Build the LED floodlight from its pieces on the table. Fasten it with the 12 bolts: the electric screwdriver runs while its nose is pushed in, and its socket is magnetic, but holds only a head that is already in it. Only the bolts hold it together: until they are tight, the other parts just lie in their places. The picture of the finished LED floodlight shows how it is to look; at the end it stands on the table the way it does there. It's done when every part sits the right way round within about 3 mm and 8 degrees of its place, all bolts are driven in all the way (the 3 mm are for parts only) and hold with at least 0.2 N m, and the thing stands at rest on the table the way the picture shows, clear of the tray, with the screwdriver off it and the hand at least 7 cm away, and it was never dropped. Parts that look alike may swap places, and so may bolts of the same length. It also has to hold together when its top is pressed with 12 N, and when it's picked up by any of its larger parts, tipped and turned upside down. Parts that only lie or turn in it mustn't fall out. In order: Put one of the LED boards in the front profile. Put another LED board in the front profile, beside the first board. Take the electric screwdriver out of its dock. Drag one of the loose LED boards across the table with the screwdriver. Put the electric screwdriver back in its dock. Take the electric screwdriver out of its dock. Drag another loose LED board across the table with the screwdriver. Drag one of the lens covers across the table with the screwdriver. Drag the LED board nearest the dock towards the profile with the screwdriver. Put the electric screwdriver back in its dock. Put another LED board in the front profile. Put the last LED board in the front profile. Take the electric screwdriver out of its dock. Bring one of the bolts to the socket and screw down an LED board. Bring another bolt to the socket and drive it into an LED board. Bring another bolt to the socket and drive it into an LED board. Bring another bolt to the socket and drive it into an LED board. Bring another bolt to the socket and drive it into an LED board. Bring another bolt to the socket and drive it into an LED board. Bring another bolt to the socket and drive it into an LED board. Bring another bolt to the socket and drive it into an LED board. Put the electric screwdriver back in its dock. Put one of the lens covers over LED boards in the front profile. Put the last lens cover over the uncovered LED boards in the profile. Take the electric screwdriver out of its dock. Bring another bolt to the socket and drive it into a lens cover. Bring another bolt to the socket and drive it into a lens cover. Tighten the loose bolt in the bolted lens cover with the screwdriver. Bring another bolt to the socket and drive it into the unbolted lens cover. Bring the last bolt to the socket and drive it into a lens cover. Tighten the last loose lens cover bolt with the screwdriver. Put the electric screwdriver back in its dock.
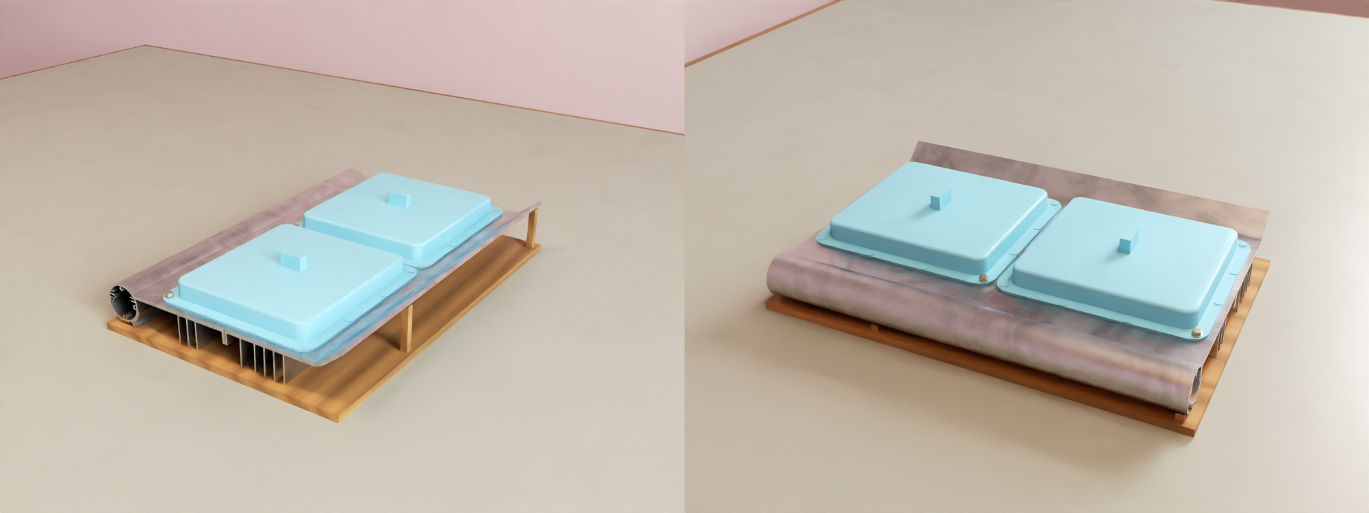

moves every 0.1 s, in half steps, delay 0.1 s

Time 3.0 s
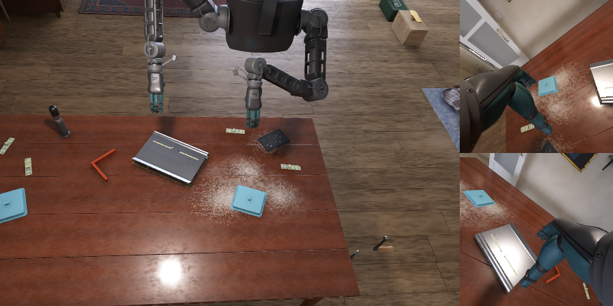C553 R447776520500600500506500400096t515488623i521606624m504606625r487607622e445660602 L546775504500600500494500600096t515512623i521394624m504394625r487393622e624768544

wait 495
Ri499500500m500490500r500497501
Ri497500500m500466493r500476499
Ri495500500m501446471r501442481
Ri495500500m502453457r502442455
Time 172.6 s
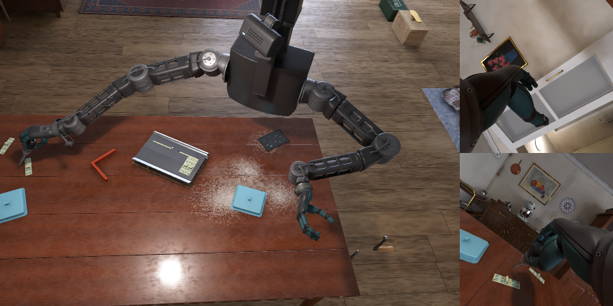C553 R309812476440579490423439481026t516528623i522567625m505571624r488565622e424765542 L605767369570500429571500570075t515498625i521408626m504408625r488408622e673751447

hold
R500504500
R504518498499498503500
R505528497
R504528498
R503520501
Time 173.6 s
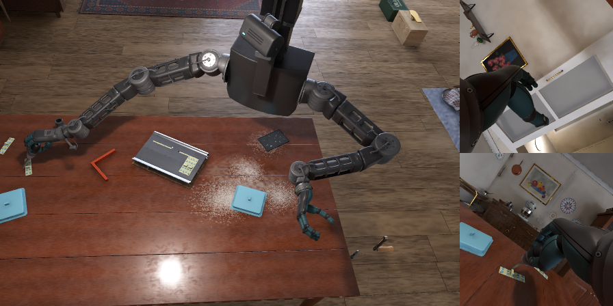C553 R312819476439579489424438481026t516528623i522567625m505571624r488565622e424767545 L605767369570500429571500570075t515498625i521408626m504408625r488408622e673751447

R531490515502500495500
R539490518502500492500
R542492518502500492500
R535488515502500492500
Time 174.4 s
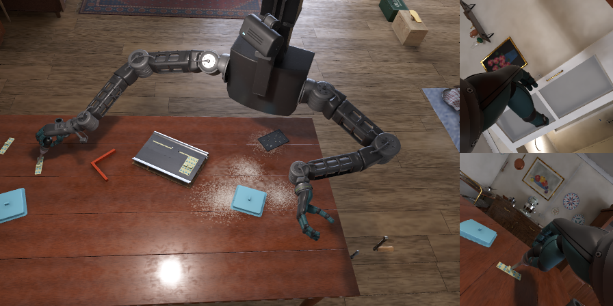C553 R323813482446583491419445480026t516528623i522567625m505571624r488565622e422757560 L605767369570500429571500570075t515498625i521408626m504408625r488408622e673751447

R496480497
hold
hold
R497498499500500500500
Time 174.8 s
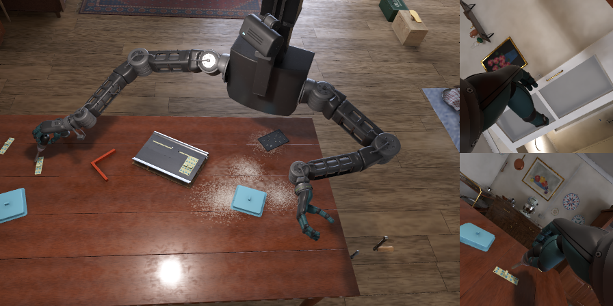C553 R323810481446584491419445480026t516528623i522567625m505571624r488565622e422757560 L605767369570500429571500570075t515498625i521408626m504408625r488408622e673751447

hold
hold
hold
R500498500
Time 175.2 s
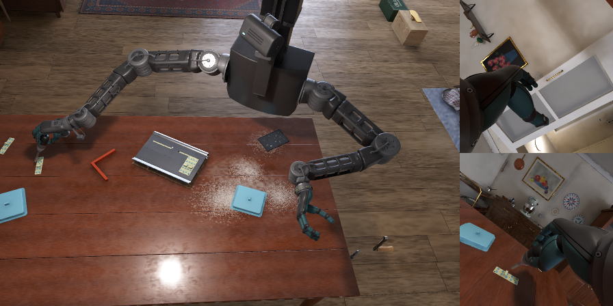C553 R322810481446584491419445480026t516528623i522567625m505571624r488565622e422757560 L605767369570500429571500570075t515498625i521408626m504408625r488408622e673751447

hold
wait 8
Rt504533486
hold
hold
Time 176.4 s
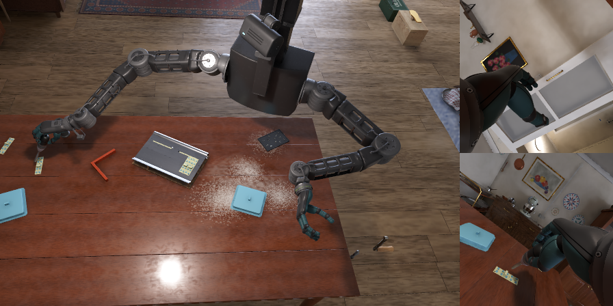C553 R323810481446584491419445480026t516528623i522567625m505571624r488565622e422757560 L605767369570500429571500570075t515498625i521408626m504408625r488408622e673751447

hold
hold
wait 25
R494496489500506500500e498502480
R485494476499516498500
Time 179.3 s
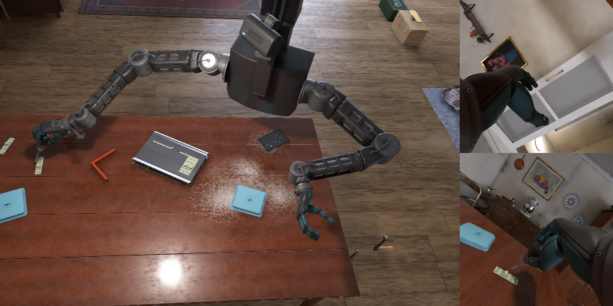C553 R322810481446584491419445480026t516528623i522567625m505571624r488565622e422757560 L605767369570500429571500570075t515498625i521408626m504408625r488408622e673751447

R479492466501524497500
R479496466501526497500
R484496475502520499500
hold
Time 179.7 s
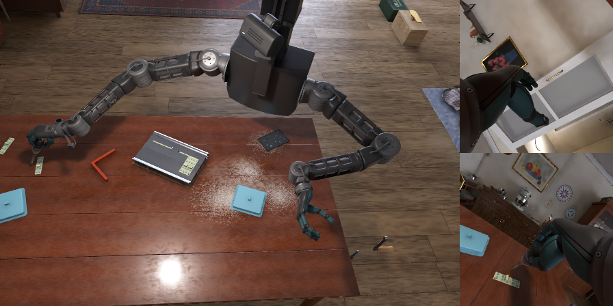C553 R318809474448585501415448495026t517528623i522567625m505571624r488565622e423762543 L605767369571500429571500571075t515498625i521408626m504408625r488408622e673750447

Ri498479493
hold
hold
hold
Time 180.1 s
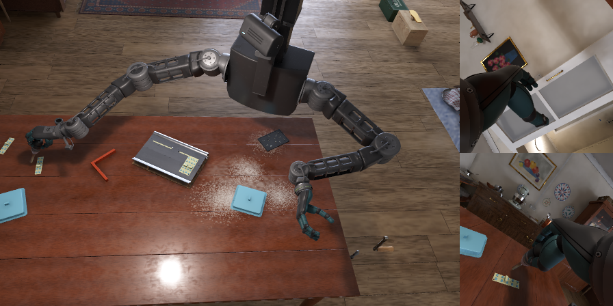C553 R318809474447585501415447495026t517528623i521567625m505571624r488565622e423763542 L605767369570500429571500570075t515498625i521408626m504408625r488408622e673750447

hold
hold
hold
hold
hold
hold
hold
hold
hold
hold
Rt503533486
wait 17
Rt502533486
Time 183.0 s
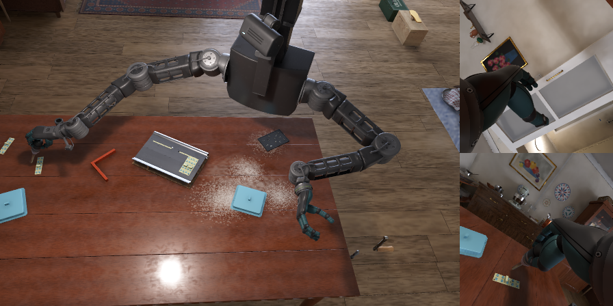C553 R318809474447585501415447495026t516528623i521567625m505571624r488565622e423763542 L605767369570500429571500570075t515498625i521408626m504408625r488408622e673750447

hold
hold
hold
Rt504533486
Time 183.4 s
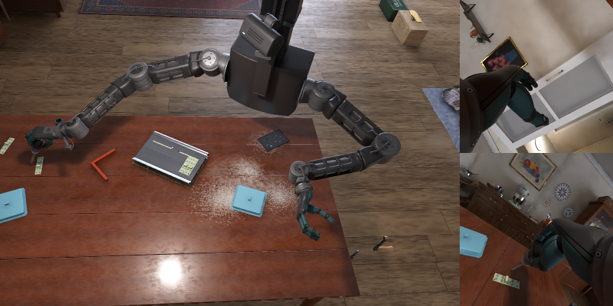C553 R318809474447585501415447495026t515528623i521567625m505571624r488565622e423763542 L605767369570500429571500570075t515498625i521408626m504408625r488408622e673750447

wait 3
R499504498
R497518499497500499500
R496528497496500500500
R497528499
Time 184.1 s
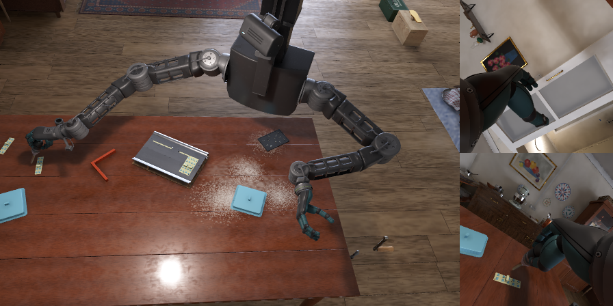C553 R318812474448585500415448496026t515528623i521567625m505571624r488565622e424764541 L605767369570500429571500570075t515498625i521408626m504408625r488408622e673750447

R502522499
R507514501
R514506501t505533486
R518498504501500497500
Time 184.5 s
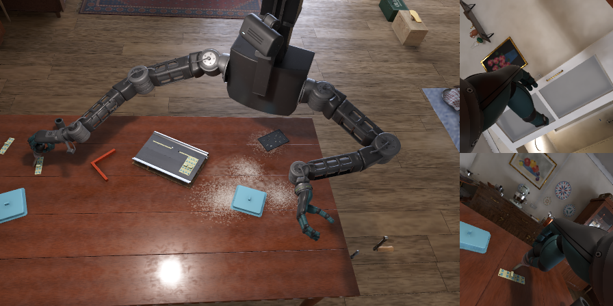C553 R318816474447585500415447496026t515528623i521567625m505571624r488565622e424766540 L605767369570500429571500570075t515498625i521408626m504408625r488408622e673750447

R525494505500500496500
R536492508501500493500
R545492512501500493500t503533486
R545492512500500491500
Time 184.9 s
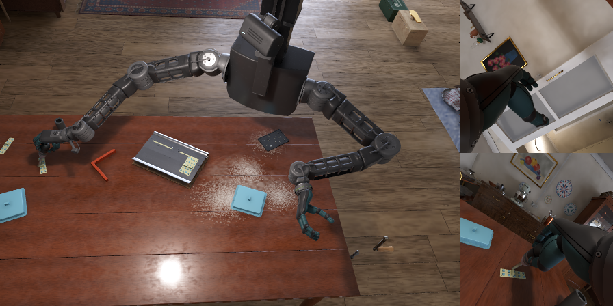C553 R324816475450587500413450496026t516528623i521567625m505571624r488565622e423764547 L605767369570500429571500570075t515498625i521408626m504408625r488408622e673750447

R537488510500500491500
R521476505501500493500
R505466502
R495460498
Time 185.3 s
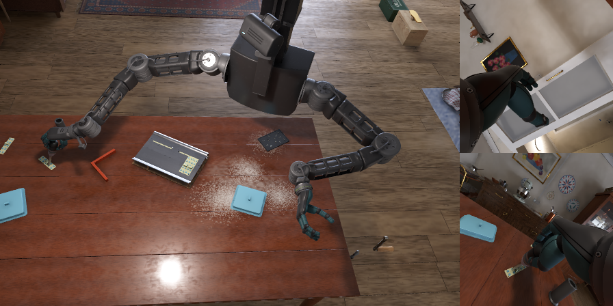C553 R332813477455589500411455496026t516528623i521567625m505571624r488565622e422760554 L605767369570500429571500570075t515498625i521408626m504408625r488408622e673750447

R489466497
R492480498
hold
hold
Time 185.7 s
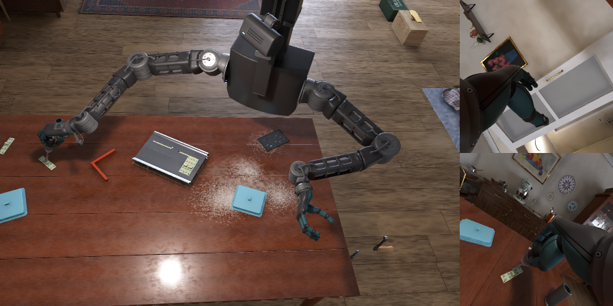C553 R331807477455590500411455496026t516528623i521567625m505571624r488565622e422758554 L605767369570500429571500570075t515498625i521408626m504408625r488408622e673750447

hold
hold
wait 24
Rt502533486
hold
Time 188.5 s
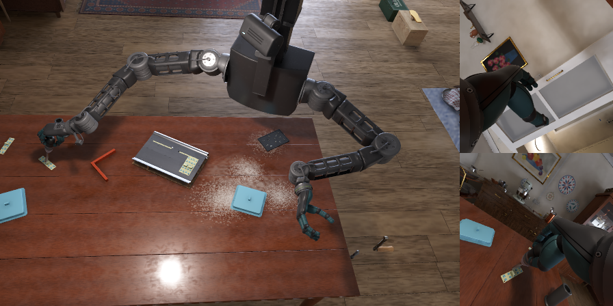C553 R331807477455590500411455496026t516528623i521567625m505571624r488565622e422758554 L605767369570500429571500570075t515498625i521408626m504408625r488408622e673750447

hold
hold
Rt504532487
hold
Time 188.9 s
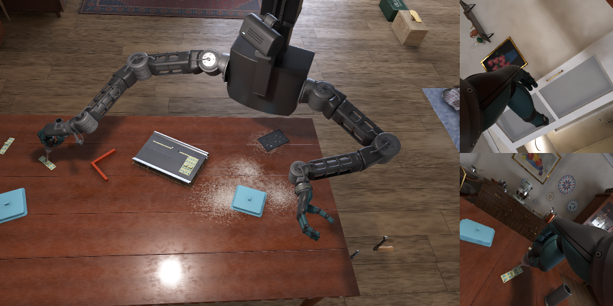C553 R331807477455590500411455496026t515528623i521567625m505571624r488565622e422758554 L605767369570500429571500570075t515498625i521408626m504408625r488408622e673750447

hold
hold
Rt505533486
hold
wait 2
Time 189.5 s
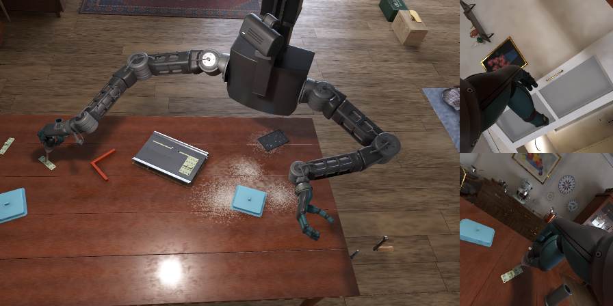C553 R331807477455590500411455496026t515528623i521567625m505571624r488565622e422758554 L605767369570500429571500570075t515498625i521408626m504408625r488408622e673750447

R497498499501504502500
R496500497500514504500
R493502492502526508500e503516451
R491504487501538511500
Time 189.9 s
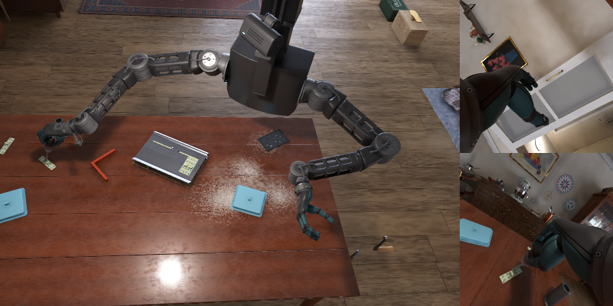C553 R330808477454589503411454502026t515528623i521567625m505571624r488565622e422760549 L605767369570500429571500570075t515498625i521408626m504408625r488408622e673750447

R488504486501540511500
R491506487501534511500
R493502492502524508500
R496500497502512504500
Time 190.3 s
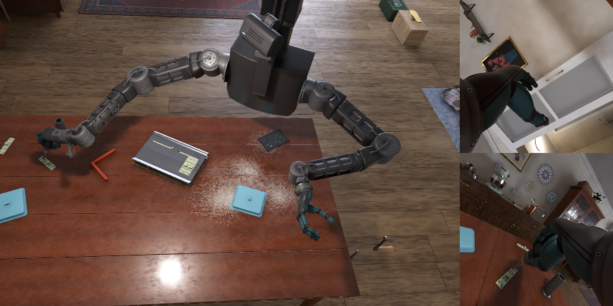C553 R328809475450585517418448525026t516528623i521567625m505571624r488565622e426765533 L605767369571500429571500571075t515498625i521408626m504408625r488408622e673750447

hold
hold
hold
hold
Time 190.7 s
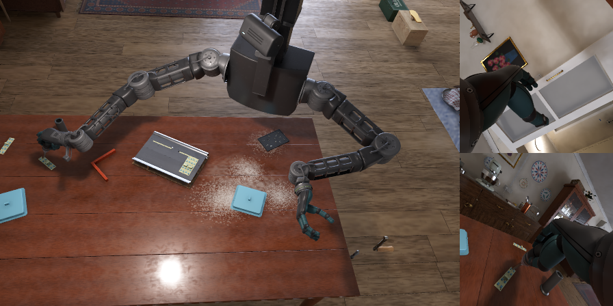C553 R328809475450585519420447527026t516528623i521567625m505571624r488565622e426765531 L605767369570500429571500570075t515498625i521408626m504408625r488408622e673750447

hold
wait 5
Rm500487494
hold
Rm500487495
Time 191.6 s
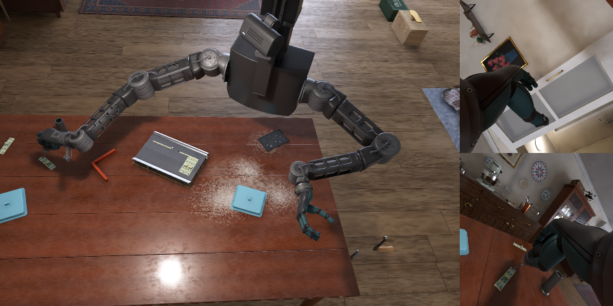C553 R328809475450585519420447527026t516528623i521566625m504571624r488565622e426765531 L605767369570500429571500570075t515498625i521408626m504408625r488408622e673750447

hold
hold
hold
hold
hold
hold
Rt503533486
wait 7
Rt502533486
hold
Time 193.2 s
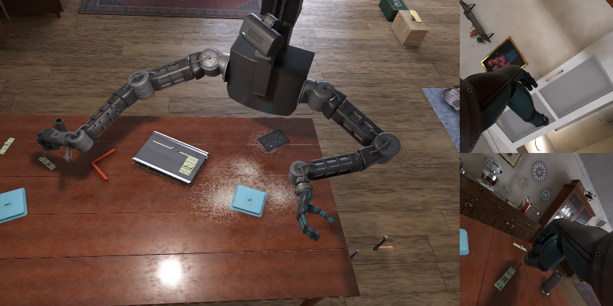C553 R328809475450585519420447527026t516528623i520566625m504570624r488565622e426765531 L605767369570500429571500570075t515498625i521408626m504408625r488408622e673750447

hold
hold
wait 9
R500500500
R496514500
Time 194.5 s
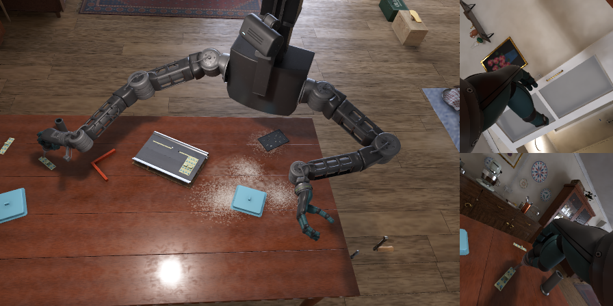C553 R328809475450585519420447527026t515528623i520566625m504571624r488565622e426765531 L605767369570500429571500570075t515498625i521408626m504408625r488408622e673750447

R494526501
R496528500t504533486
R500522500500500500500
R504514495
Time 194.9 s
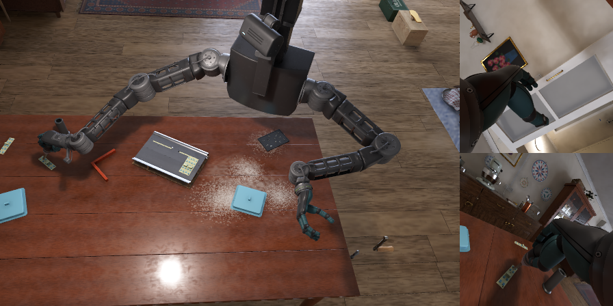C553 R327815475451585519419447527026t515528623i520566625m504571624r488565622e427768529 L605767369570500429571500570075t515498625i521408626m504408625r488408622e673750447

R510506493499500498500i500479492
R512500489
R516496487499500498500
R524494480500500496500
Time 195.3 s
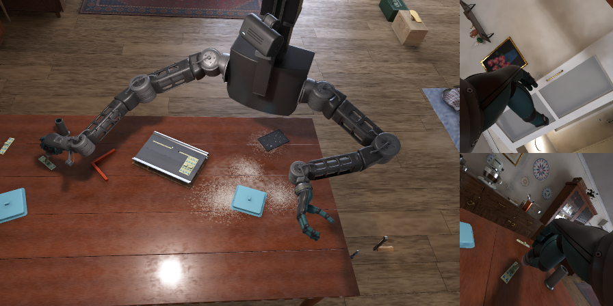C553 R329816474451585518419448527026t515528623i522566625m504571624r488565622e428768529 L605767369570500429571500570075t515498625i521408626m504408625r488408622e673750447

R529494473499500494500i498480493m500488496
R533494468498500492500
R535494468497500490500
R535494468497500490500
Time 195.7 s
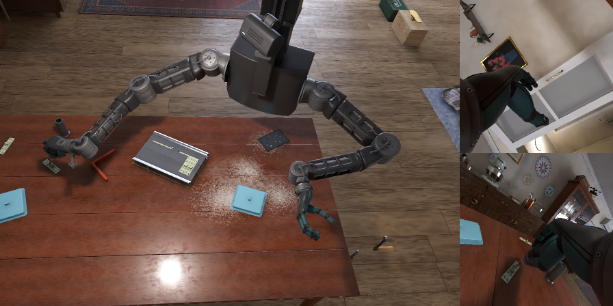C553 R336816468456588517416453528026t515528623i521566625m504571624r488565622e428768528 L605767369570500429571500570075t515498625i521408626m504408625r488408622e673750447

R534492466498500492500
R535492468498500492500e501492488
R536492469496500493500
R535492472496500493500
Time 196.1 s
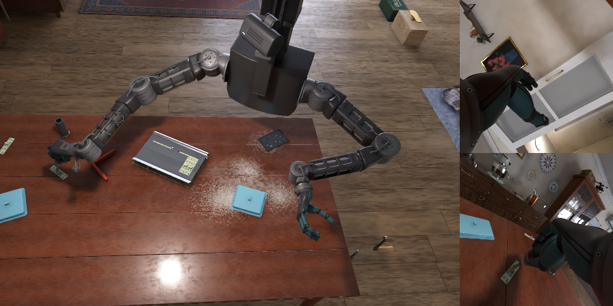C553 R344815460462591515413459528026t515528623i521566625m503571624r488565622e428767525 L605767369571500429571500571075t515498625i521408626m504408625r488408622e673751447

R537494471499500494500
R536496469500500496500
R534494470
R521482484
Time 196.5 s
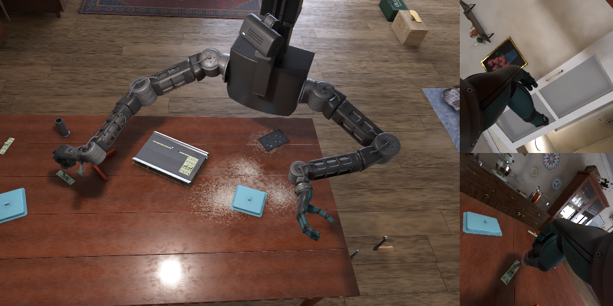C553 R351814455465593514412462529026t515528623i521566625m503571624r488565622e429767523 L605767369570500429571500570075t515498625i521408626m504408625r488408622e673751447

R508472493
R496464505
R492464507
R494476506
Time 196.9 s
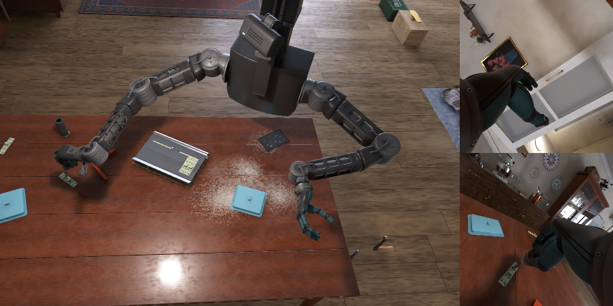C553 R353809453465593514412463529026t515528623i521566625m503571624r488565622e429766523 L605767369570500429571500570075t515498625i521408626m504408625r488408622e673751447

hold
Rm501487495
hold
R497498499500500500500
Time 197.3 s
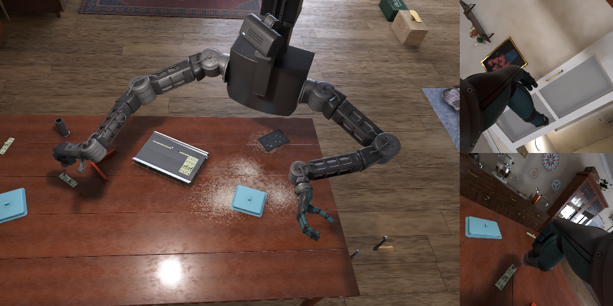C553 R353806454465593514412463529026t515528623i521566625m504571624r488565622e428765524 L605767369570500429571500570075t515498625i521408626m504408625r488408622e673751447

hold
Ri499479492
hold
hold
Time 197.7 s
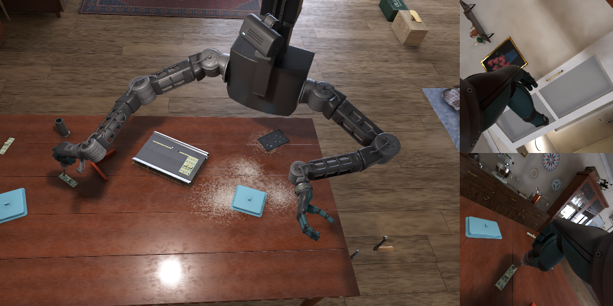C553 R352806454465593514412463529025t515528623i522566625m504571624r488565622e428765524 L605767369570500429571500570075t515498625i521408626m504408625r488408622e673751447

hold
hold
hold
hold
hold
hold
hold
Rt504533486
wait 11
Rt505533486
hold
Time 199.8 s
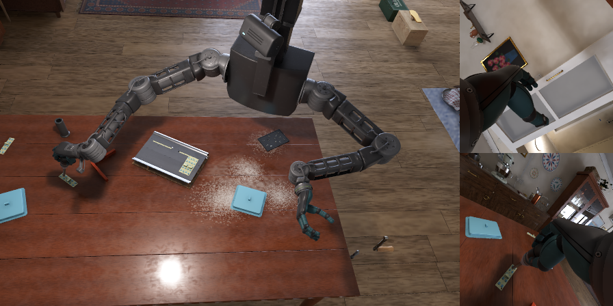C553 R352806454465593514412463529025t516528623i522566625m504571624r488565622e428765524 L605767369570500429571500570075t515498625i521408626m504408625r488408622e673751447

Rt504533486
hold
hold
Rt502533486
hold
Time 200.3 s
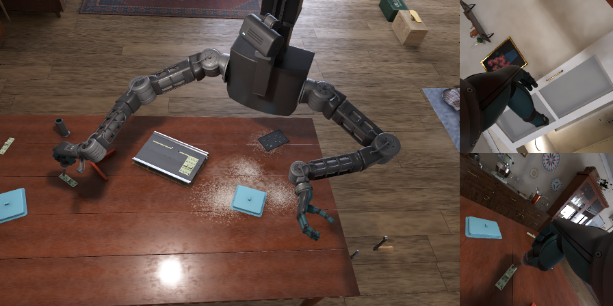C553 R352806454465593514412463529025t517528623i522566625m504570624r488565622e428765524 L605767369570500429571500570075t515498625i521408626m504408625r488408622e673751447

hold
hold
hold
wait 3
R506500499502500504500
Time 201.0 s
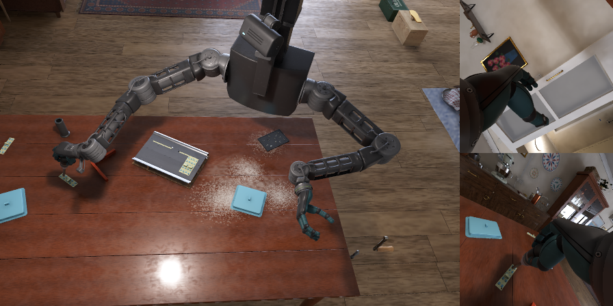C553 R352806454465593514412463529025t517528623i522566625m504571624r488565622e428765524 L605767369570500429571500570075t515498625i521408626m504408625r488408622e673751447

R517504498504496512500m502487495
R526508497506494519500t502533486
R529512495508494523500
R525512496508496519500m500488496
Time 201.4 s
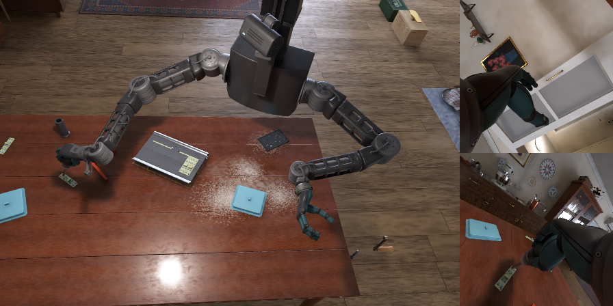C553 R356808453456588515415453525025t516528623i523566625m505571624r488565622e428767526 L605767369570500429571500570075t515498625i521408626m504408625r488408622e673751447

R514506497
R503500501502500504500i497479492
R498498501m501487495
hold
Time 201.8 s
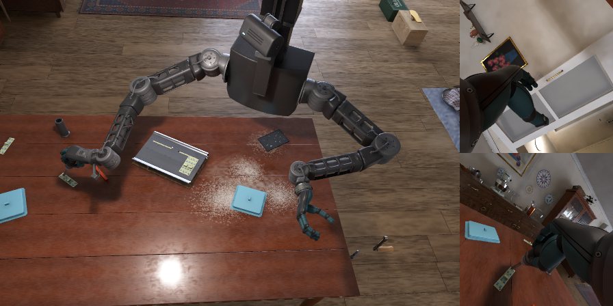C553 R359809453450585517418447523025t515528623i520566625m504571624r488565622e429769526 L605767369570500429571500570075t515498625i521408626m504408625r488408622e673751447

Rt504533486i500479492
hold
hold
hold
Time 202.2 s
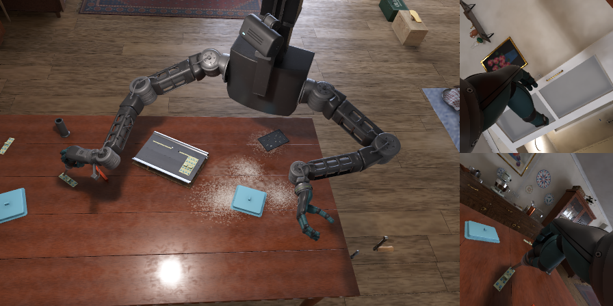C553 R359809453450585517418447523025t515528623i522566625m504571624r488565622e429769526 L605767369570500429571500570075t515498625i521408626m504408625r488408622e673751447

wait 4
Rt505533486
hold
hold
hold
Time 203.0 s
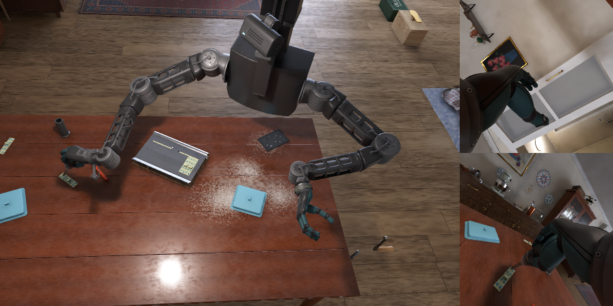C553 R359809453450585517418447523025t516528623i522565625m504571624r488565622e429769526 L605767369570500429571500570075t515498625i521408626m504408625r488408622e673751447

Rt503533486
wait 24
R499502498
R497514499
R496526500
